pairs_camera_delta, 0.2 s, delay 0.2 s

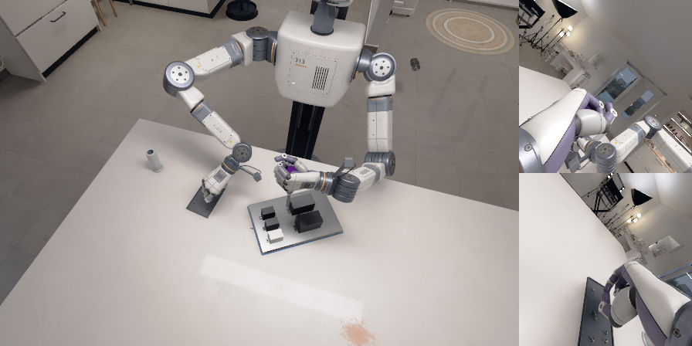R -181 95 1108, -37 57 73, -57 48 -66, 0, tips 18 40 106, 19 54 107, 6 44 66, -10 42 59, -22 41 54. L 48 -43 864, -68 -63 37, 71 -45 54, 0, tips 38 -65 101, 20 -36 72, 5 -35 72, -9 -31 71, -24 -34 71. Base. Camera 1784, 2 -56 -83

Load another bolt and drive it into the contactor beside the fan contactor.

R: position x=+14 y=-5 z=-7 rotation rx=-2.1 ry=-15.6 rz=-5.2 thumb thumb_x=+0 thumb_y=+2 thumb_z=-1 index index_x=+0 index_y=-2 index_z=-2 middle middle_x=+0 middle_y=+0 middle_z=+0 ring ring_x=+0 ring_y=+0 ring_z=+0 little little_x=+0 little_y=+0 little_z=+0 | L: position x=-15 y=+2 z=+0 rotation rx=-0.2 ry=+0.2 rz=-0.3 thumb thumb_x=-4 thumb_y=-2 thumb_z=+0 index index_x=+1 index_y=-6 index_z=-21 middle middle_x=+0 middle_y=-5 middle_z=-22 ring ring_x=-1 ring_y=-11 ring_z=-24 little little_x=+2 little_y=-5 little_z=-26 | base forward=+0 left=+0 turn_left=+0.0
